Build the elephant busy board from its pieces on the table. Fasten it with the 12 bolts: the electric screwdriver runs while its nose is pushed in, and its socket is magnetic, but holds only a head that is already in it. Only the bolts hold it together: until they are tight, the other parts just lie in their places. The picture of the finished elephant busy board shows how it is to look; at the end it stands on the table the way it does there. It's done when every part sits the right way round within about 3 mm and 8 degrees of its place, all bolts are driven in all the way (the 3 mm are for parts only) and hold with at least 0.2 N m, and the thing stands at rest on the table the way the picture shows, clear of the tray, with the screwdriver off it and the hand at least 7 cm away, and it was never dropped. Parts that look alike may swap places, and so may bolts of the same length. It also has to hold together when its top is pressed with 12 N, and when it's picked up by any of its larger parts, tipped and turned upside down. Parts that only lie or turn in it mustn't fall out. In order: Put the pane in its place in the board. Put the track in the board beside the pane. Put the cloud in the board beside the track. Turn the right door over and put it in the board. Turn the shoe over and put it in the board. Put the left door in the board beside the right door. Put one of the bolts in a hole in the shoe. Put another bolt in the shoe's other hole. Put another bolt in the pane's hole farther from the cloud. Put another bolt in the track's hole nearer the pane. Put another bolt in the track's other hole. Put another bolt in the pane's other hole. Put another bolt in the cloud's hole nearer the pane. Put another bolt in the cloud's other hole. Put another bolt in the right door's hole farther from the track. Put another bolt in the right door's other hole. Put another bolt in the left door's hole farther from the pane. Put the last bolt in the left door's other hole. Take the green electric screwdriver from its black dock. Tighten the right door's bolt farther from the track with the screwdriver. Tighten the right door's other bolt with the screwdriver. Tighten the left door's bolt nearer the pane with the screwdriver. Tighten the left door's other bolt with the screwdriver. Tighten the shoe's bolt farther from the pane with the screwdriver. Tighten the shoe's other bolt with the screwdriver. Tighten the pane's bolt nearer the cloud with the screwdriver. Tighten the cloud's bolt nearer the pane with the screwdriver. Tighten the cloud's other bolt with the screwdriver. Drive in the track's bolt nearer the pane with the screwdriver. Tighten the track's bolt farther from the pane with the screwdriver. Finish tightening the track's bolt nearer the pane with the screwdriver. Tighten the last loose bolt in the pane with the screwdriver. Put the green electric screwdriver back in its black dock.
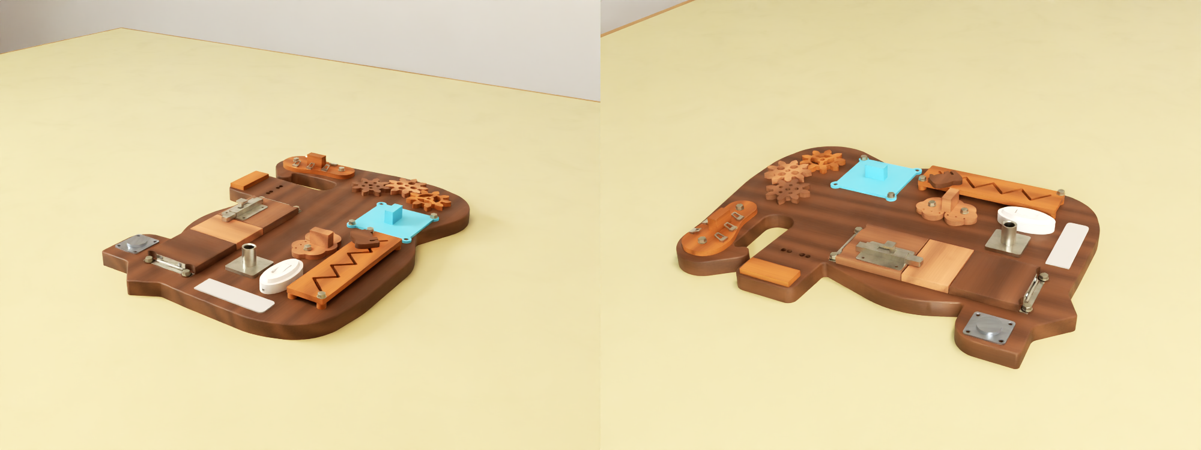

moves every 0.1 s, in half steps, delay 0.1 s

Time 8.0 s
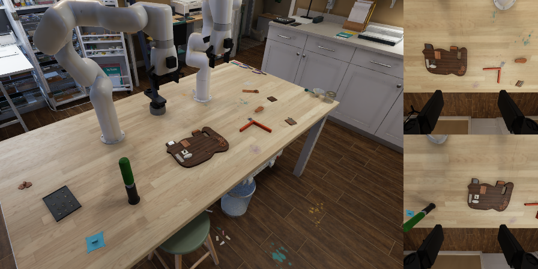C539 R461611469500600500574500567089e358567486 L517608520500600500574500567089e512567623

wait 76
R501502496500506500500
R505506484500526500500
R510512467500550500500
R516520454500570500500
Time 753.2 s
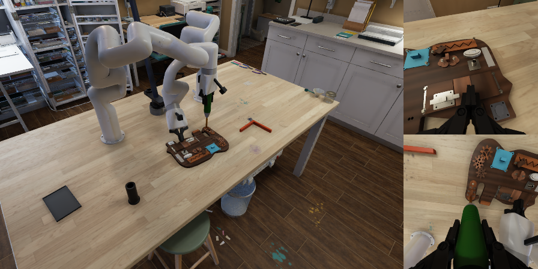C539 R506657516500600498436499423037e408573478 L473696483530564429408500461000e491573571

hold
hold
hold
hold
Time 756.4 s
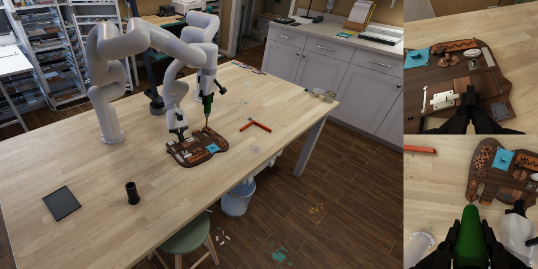C539 R506658516500600499436499423037e407570484 L473696483530564429408500461000e491573571

Re510512462
R500500497
R500492497
R498486499
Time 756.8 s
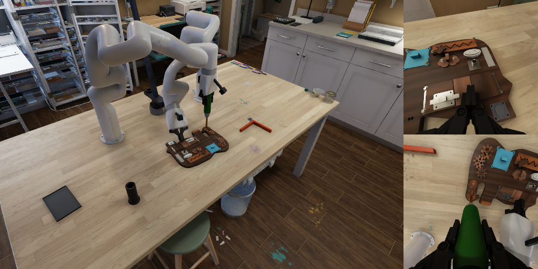C539 R506657516500600499436499423037e407572480 L473696483530564429408500461000e491573571

R497482500
hold
R500488500
hold
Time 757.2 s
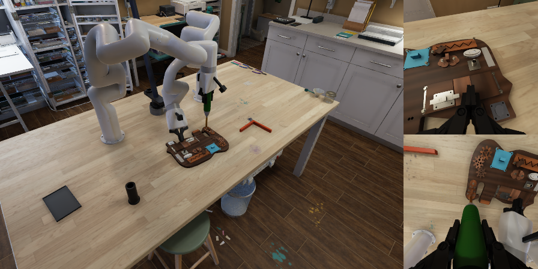C539 R505655516500600499436499423037e406571481 L473696483530564429408500461000e491573571

hold
hold
R502496501
hold
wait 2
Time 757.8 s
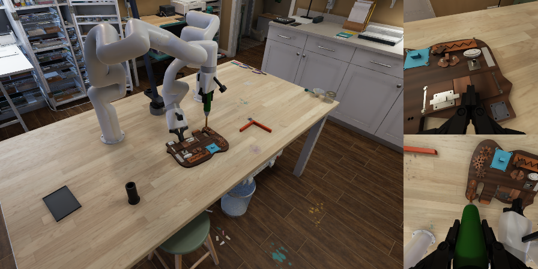C539 R505655516500600499436499423037e406571481 L473696483530564429408500461000e491573571

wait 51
R502488497
R509472489
R521464473e507506488
R534472453
R537488450
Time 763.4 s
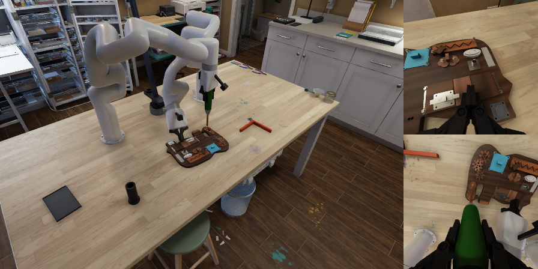C539 R509649511501600499436499423037e408572479 L473696483530564429408500461000e491573571

R529496464
R514500488
R507500495
R505500494
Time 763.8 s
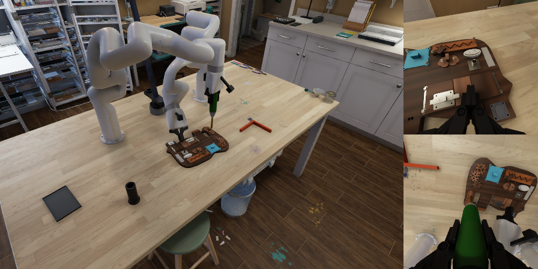C539 R513649506500600499436499423037e411574476 L473696483530564429408500461000e491573571

R504500495
hold
hold
hold
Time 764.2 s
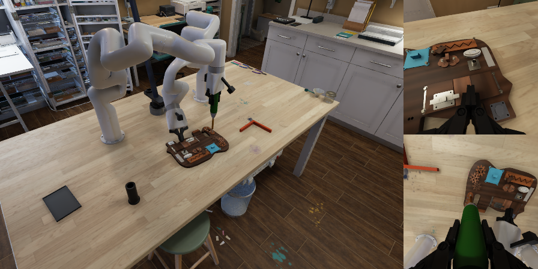C539 R513650505500600499436499423037e411575476 L473696483530564429408500461000e491573571

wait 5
R501496498
hold
hold
hold
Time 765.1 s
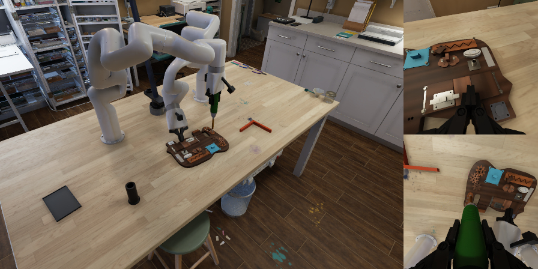C539 R514650505500600499436499423037e411575476 L473696483530564429408500461000e491573571

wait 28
R502506501
R502518501501500498500
R500530500
R501522498501500498500
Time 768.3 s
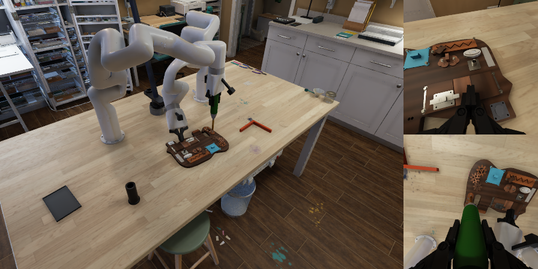C539 R514653505501600499436500423037e412575476 L473696483530564429408500461000e491573571

R500508500
hold
hold
hold
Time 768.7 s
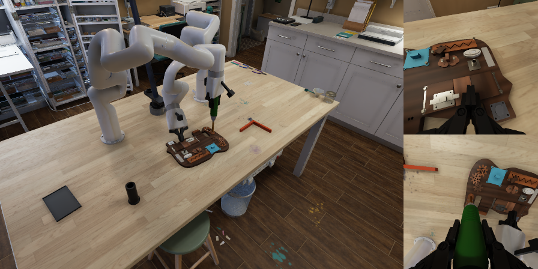C539 R514655505501600499436500423037e412575475 L473696483530564429408500461000e491573571

hold
R502498501
R502502501
R500506500
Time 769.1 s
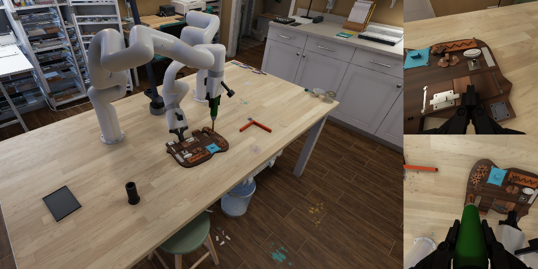C539 R514655505501600500436500423037e412575475 L473696483530564429408500461000e491573571

R498508499
R498510499
hold
R498508499
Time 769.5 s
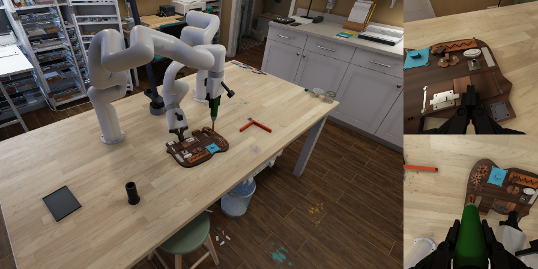C539 R514655505501600499436500423037e412575475 L473696483530564429408500461000e491573571

R498510499
hold
hold
hold
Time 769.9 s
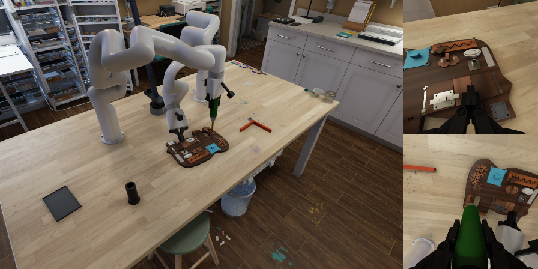C539 R514656506500600500436500423037e413576475 L473696483530564429408500461000e491573571

R501510496
hold
hold
hold
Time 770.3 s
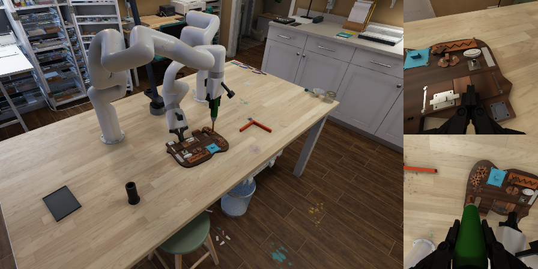C539 R514656506501600499436500423037e413576475 L473696483530564429408500461000e491573571

R498510499
hold
hold
hold
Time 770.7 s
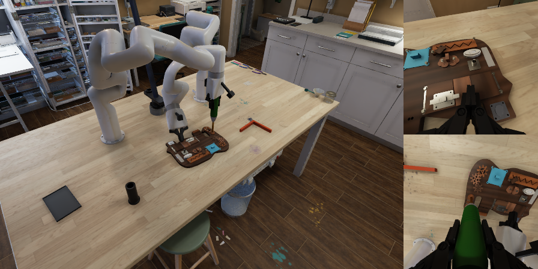C539 R514656506501600500436501423037e412575475 L473696483530564429408500461000e491573571

hold
R496512499
hold
hold
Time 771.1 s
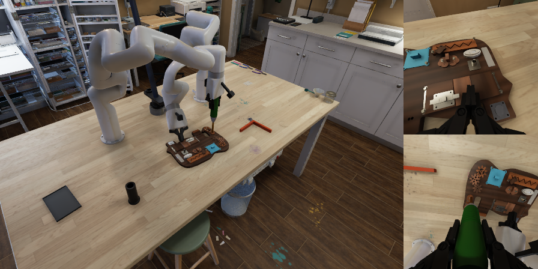C539 R514656506502600499436500423037e413576475 L473696483530564429408500461000e491573571

hold
hold
hold
hold
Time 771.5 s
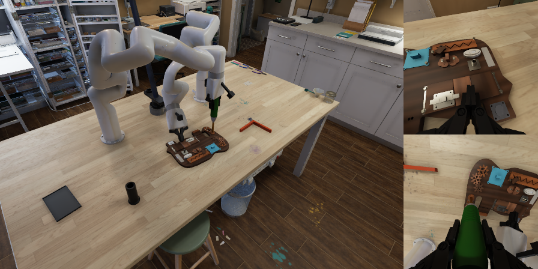C539 R514656505501600499436500423037e412576475 L473696483530564429408500461000e491573571

R498510499
hold
hold
hold
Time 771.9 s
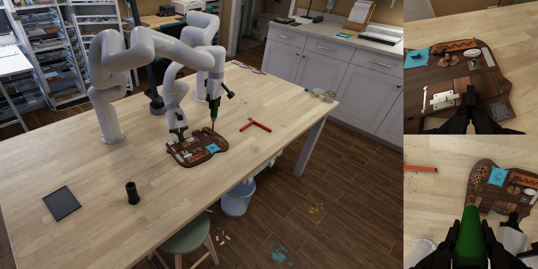C539 R514657505501600499436500423037e413576475 L473696483530564429408500461000e491573571

R497510500
hold
hold
R498510499
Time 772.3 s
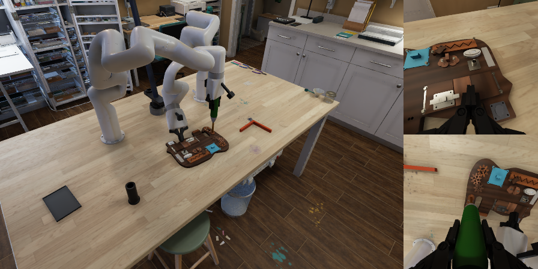C539 R514657505501600499436500423037e413576475 L473696483530564429408500461000e491573571

hold
hold
hold
hold
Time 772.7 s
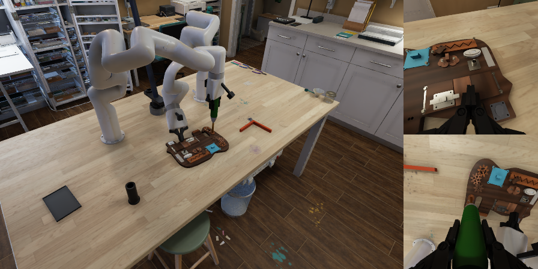C539 R514657505501600499436500423037e413576475 L473696483530564429408500461000e491573571

R497510500
hold
hold
R498510499
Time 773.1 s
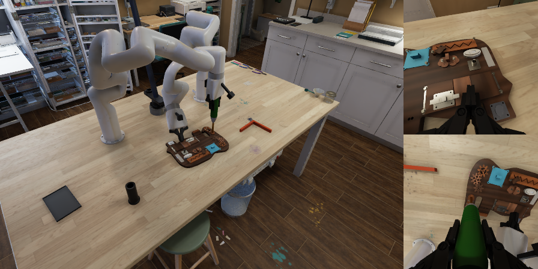C539 R514657505501600499436500423037e413576475 L473696483530564429408500461000e491573571

hold
hold
hold
hold
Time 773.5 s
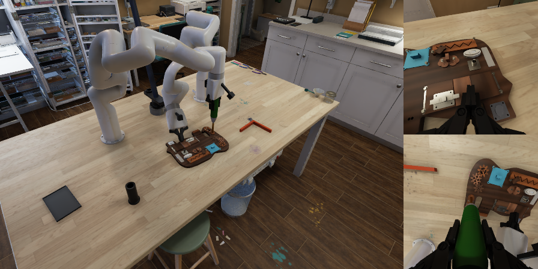C539 R514657505501600499436500423037e413576475 L473696483530564429408500461000e491573571

R497510500
hold
hold
hold
